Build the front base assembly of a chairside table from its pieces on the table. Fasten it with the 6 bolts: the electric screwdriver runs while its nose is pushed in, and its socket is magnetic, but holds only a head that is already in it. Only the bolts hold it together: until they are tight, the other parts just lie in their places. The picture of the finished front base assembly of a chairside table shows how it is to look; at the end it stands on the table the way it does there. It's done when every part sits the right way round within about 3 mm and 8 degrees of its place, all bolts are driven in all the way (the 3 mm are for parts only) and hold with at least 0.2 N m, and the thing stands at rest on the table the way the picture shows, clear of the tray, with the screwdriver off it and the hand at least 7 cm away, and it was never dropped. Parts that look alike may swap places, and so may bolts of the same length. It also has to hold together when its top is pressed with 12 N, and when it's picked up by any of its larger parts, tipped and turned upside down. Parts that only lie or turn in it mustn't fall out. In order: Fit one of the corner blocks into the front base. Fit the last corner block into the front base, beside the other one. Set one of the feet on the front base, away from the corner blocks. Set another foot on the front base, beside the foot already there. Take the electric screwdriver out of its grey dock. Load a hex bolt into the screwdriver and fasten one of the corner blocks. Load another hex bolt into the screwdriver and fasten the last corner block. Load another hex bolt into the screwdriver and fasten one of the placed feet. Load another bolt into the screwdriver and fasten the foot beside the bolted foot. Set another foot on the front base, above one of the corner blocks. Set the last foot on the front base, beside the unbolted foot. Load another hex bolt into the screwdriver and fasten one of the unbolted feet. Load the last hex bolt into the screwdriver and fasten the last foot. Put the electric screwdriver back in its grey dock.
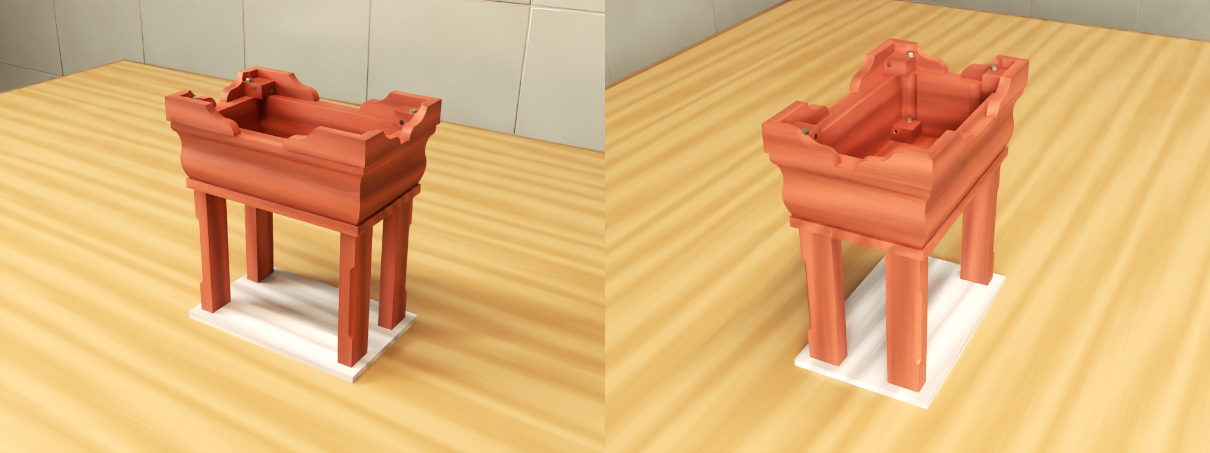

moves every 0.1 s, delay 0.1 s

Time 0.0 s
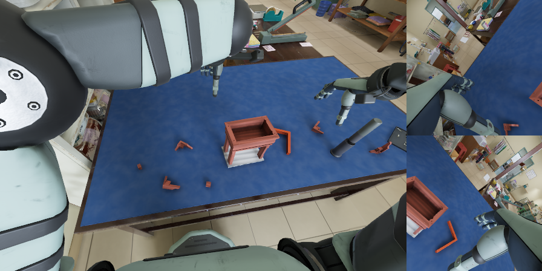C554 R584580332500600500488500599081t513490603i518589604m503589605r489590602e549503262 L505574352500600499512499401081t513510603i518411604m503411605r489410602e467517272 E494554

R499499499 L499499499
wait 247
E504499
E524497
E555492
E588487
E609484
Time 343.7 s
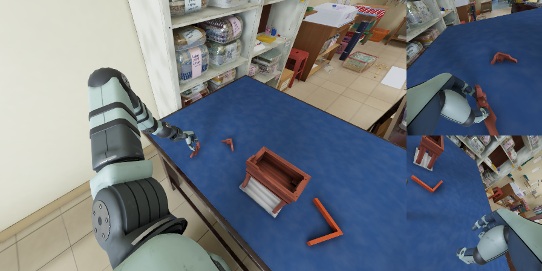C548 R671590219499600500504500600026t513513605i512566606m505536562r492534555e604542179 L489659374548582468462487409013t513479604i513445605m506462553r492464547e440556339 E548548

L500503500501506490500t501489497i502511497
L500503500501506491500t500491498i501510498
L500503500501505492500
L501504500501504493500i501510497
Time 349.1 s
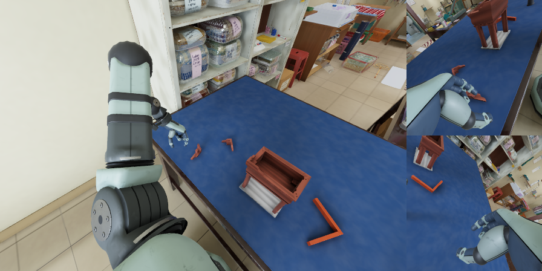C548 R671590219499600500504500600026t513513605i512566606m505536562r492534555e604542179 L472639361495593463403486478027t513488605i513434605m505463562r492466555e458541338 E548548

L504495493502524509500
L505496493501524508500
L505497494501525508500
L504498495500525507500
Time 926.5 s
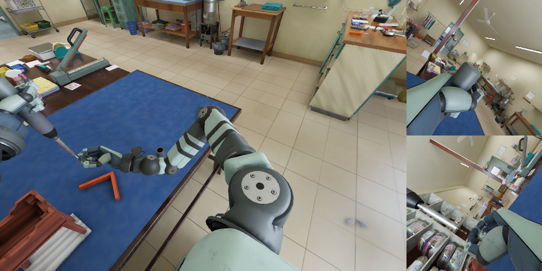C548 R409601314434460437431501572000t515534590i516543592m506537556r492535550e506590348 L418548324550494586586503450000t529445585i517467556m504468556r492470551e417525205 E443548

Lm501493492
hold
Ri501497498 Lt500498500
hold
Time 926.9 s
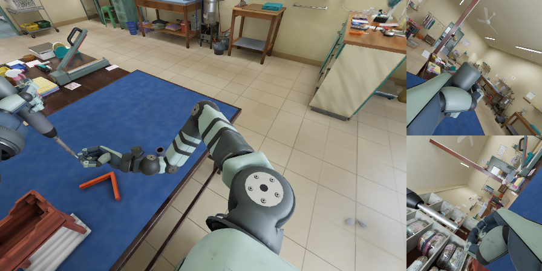C548 R409600314434460437431501572000t514534590i516543592m506537556r492535550e501585347 L418547324550494586586503450000t529445585i517467556m505468556r492470551e417525205 E443548

hold
hold
Lt500498498
Lr500492494
Lt499498498
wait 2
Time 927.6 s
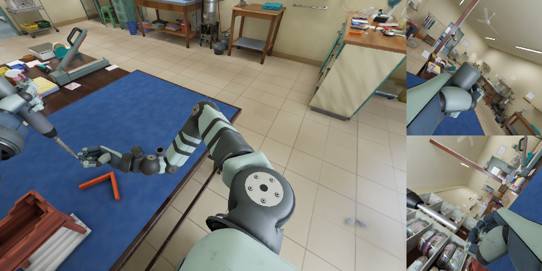C548 R409600314434460437431501572000t514534590i517543592m506537556r492535550e501585347 L418547324550494586586503450000t530445586i517467556m505468556r492470550e417525205 E443548

hold
Lt499499498
hold
hold
Lm499493492
hold
Lt500499500
hold
hold
hold
Lm501493492
hold
hold
Lt499499500
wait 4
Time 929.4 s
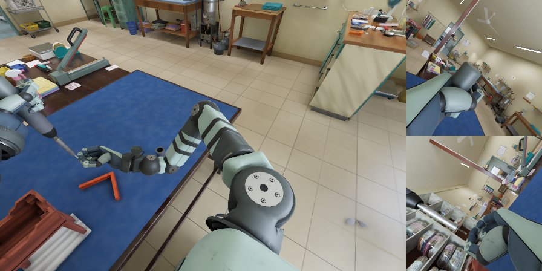C548 R409600313434460437431501572000t514534590i517543592m506537556r492535550e501585347 L418547324550494586586503450000t529445586i517467556m505468556r492470550e417525205 E443548

Lt500498499
hold
hold
Lr499491494
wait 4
Lm499493492
Lt499498499
hold
hold
hold
Lm501493492
hold
hold
Lt499498498
hold
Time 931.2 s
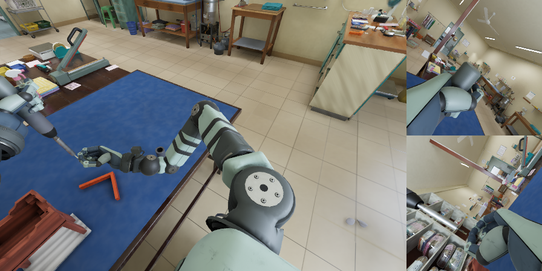C548 R409600313434460437431501572000t514534590i517543592m506537556r492535550e501585347 L418547324550494586586503450000t529445586i517467556m504468555r492470550e417525205 E443548

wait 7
Lt500499500
hold
hold
hold
Lt499499499
Lm499493492
hold
hold
hold
hold
Lm501493492
hold
hold
hold
hold
hold
hold
R502501500 L500496498
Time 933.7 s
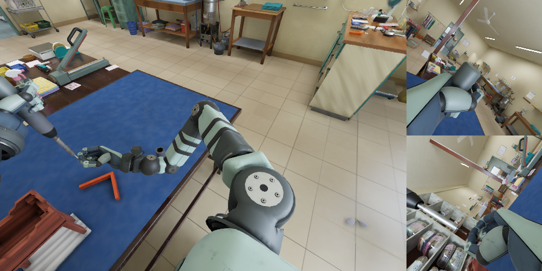C548 R409600313434460437431501572000t514534590i517543592m506537556r492535550e501585347 L418547324550494586586503450000t529445586i517467556m505468556r492470550e417525205 E443548

R505504502e505506501 L499491497
R508509506e511510502 L495487495t500498499
R510512511501500499500 L489486491
R507513512503501496500 L481490485499500500500r499491495
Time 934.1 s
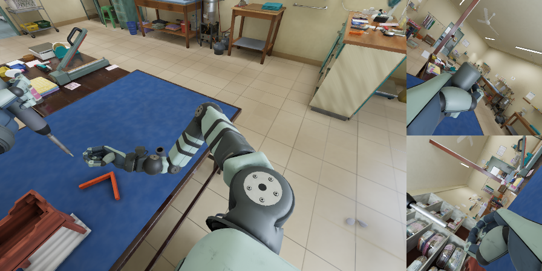C548 R411603316434460437431501572000t514534590i517543592m506537556r492535550e504587348 L416544323550494586586503450000t529445586i517467556m505468556r492470550e418525204 E443548

R498511508505502492500 L473497480
R491507504507503489500 L469503477499500501500
R487504500508504487500 L467509477498501501500
R486503498509504485500 L470513479498501500500
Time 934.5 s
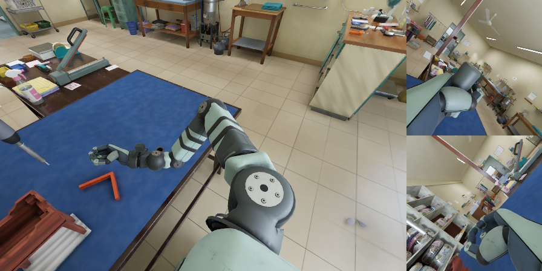C548 R409608320427474437434503575000t514534590i517543592m506537556r492535550e507584349 L404544315550496586586503450000t529445586i517467556m505468556r492470551e415526196 E443548

R485502498509504485500 L475516482r499492494
R485501498509504485500 L479517484
R485501496509504485500 L482517487499500500500
R484501495509504485500 L486516489m499493492
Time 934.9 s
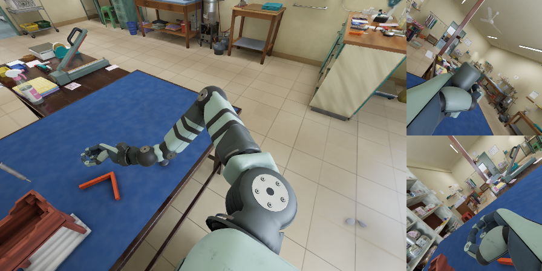C548 R402610319420500440440507579000t514534590i517543592m506537556r492535550e506573349 L393551307551496586586501449000t529445586i517467556m505468556r492470551e409532190 E443548

R483500495509504485500 L490516491t499499498
R483500494509504486500 L493515494
R482501493509504486500 L496513496
R481502493509504485500 L499511497
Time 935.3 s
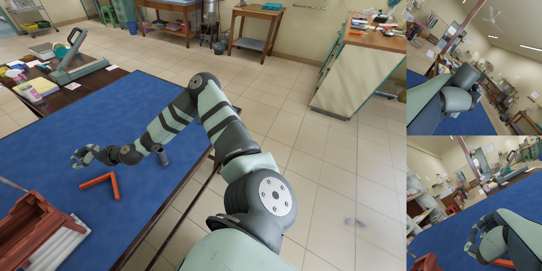C548 R394612317420525446446508584000t514534590i517543592m506537556r492535550e500562346 L388559304551497586586501449000t529445584i517467556m504468556r492470551e406536189 E443548

R481502492509504485500 L501507498t499499500m501493492
R482504490509504486500 L502504499
R482505490508504487500 L502501499
R484506491506503489500
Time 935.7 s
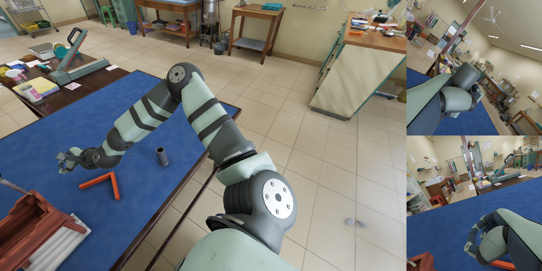C548 R386614314425548455453507588000t514534590i517543592m506537556r492535550e489552338 L388562304551496586586501449000t529445585i517467556m505468556r492470551e405538190 E443548

R488507492504502493500
R494506493502501497500 Lt500498500
R499502497501501499500
hold
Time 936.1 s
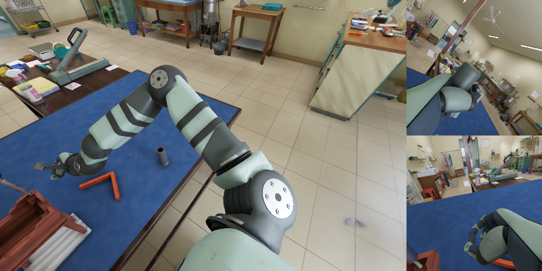C548 R381617311428557460456507589000t514534590i517543592m506537556r492535550e481550331 L388562304551496586586501449000t529445586i517467556m505468556r492470551e405539190 E443548

R501499499
hold
hold
Lr500492494
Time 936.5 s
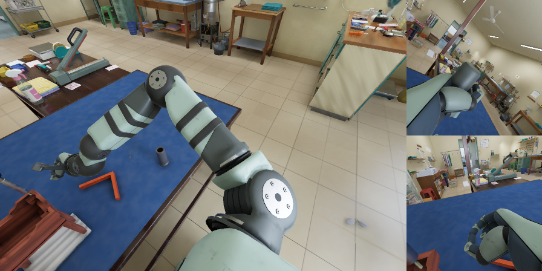C548 R381617311428557460456507590000t514534590i517543592m506537556r492535550e480550330 L388562304551496586586501449000t529445586i517467556m505468556r492470551e405538190 E443548

hold
R502499500 Lt499498498
hold
hold
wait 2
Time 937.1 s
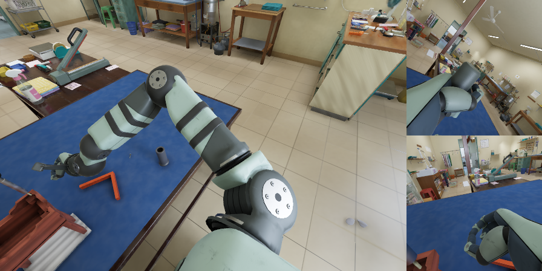C548 R381617311428557460456507590000t514534590i517543592m506537556r492535550e480550330 L388562304551496586586501449000t529445585i517467556m505468556r492470550e405538190 E443548

hold
Lm499493492
hold
Lt499499499
hold
Lm500493492
hold
hold
Lm501493492
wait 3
Lr499492494
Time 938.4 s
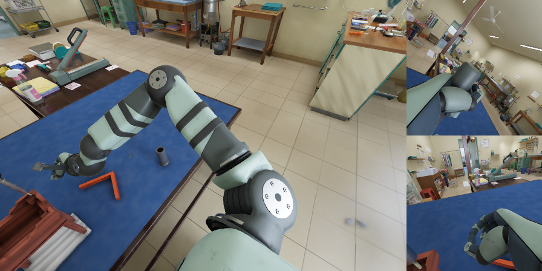C548 R381617311428557460456507590000t514534590i517543592m506537556r492535550e480550330 L388562304551496586586501449000t529445585i517467556m505468556r492470550e405538190 E443548

hold
Lt500499500
hold
hold
Lm500493492
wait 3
Lt500498499
hold
hold
Lt499498498
Lm499493492
hold
hold
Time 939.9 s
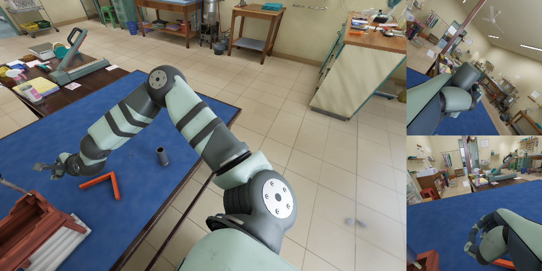C548 R381617311428557460456507590000t514534590i517543592m506537556r492535550e480550330 L388562304551496586586501449000t529445585i517467556m504468555r492470550e405538190 E443548

hold
Lm500493492
Lt499499499
hold
Lm501493492
hold
Lt500499500
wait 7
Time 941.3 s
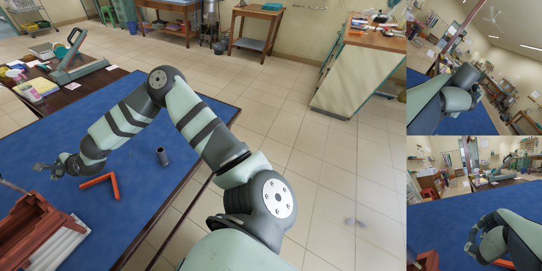C548 R381617311428557460456507590000t514534590i517543592m506537556r492535550e480550330 L388562304551496586586501449000t529445586i517467556m505468556r492470550e405538190 E443548

Lm500493492
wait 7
L501499499t499498499
L501501499r499491495
L501503498
L502504498m499493492
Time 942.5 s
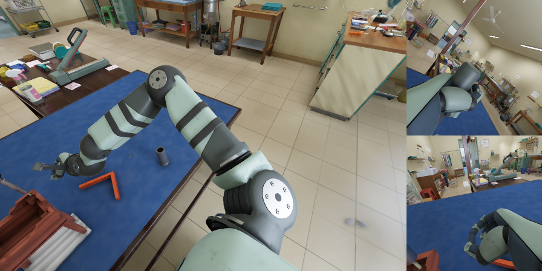C548 R381617311428557460456507590000t514534590i517543592m506537556r492535550e480550330 L388562304551496586586501449000t529445586i517467556m505468556r492470550e405539190 E443548

L502504498
L501503499
hold
L501500500r500492494
